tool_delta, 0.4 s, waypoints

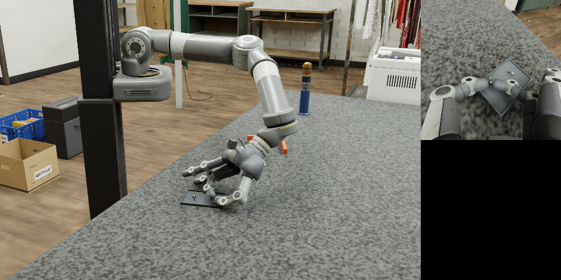R 10 564 1025, -66 66 -37, -55 -10 83, 8, tips 0 -17 158, 30 117 164, 0 14 160, -30 123 158. Base. Camera 1339, 0 36 93, 100 0 0

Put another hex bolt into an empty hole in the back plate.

R499501503500500500501t500499501i500505495m500500500r500501498 B500500500
